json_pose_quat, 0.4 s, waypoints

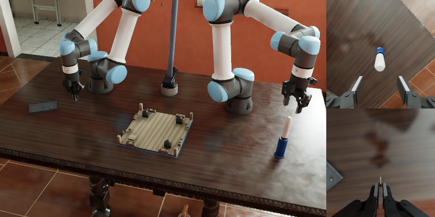R 344 -437 110, 1 1 -100, 12 99 1, 6. L 429 635 284, 2 -2 -100, 75 66 0, 63. Camera 1724 401 1075, -80 -20 -56, -25 97 1
{"right": {"position": [0.344, -0.437, 0.110], "rotation": [0.003, 0.060, 0.998, 0.006], "gripper": 0.006}, "left": {"position": [0.429, 0.635, 0.284], "rotation": [0.011, 0.413, 0.911, -0.004], "gripper": 0.063}}

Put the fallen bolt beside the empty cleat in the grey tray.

{"right": {"position": [0.349, -0.540, 0.111], "rotation": [0.001, -0.005, 1.000, 0.000], "gripper": 0.000}}
